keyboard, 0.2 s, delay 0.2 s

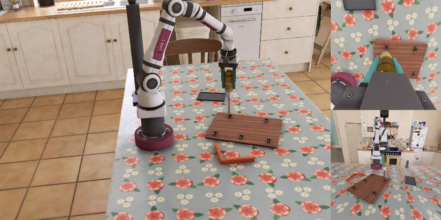R 247 641 1453, 4 100 6, 93 -2 -36, 36. Camera 819, -3 46 89, 100 7 0

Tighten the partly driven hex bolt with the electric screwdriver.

> f1 x10
